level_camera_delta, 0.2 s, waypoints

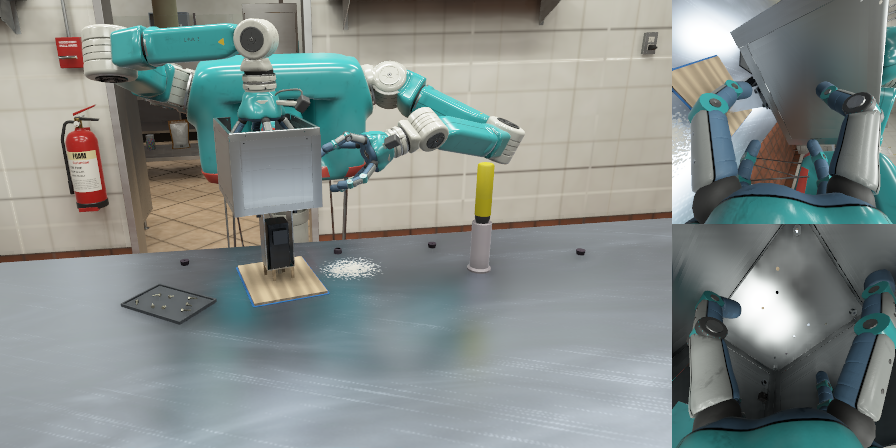R -139 220 997, -1 100 0, -94 0 -33, 119, tips 0 -61 117, 92 0 112, 0 71 123, -94 0 110. L -14 250 1040, -91 29 -30, -12 -87 -48, 90, tips 0 52 123, 51 0 123, 0 -52 123, -51 0 124. Base. Camera 1229, -1 33 94, 100 2 0

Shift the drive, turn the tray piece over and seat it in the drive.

R510513502500500499507t500442450i530500447m500550433r473500448 L514500505526492534501t500500501i500500500m500500500r500500500
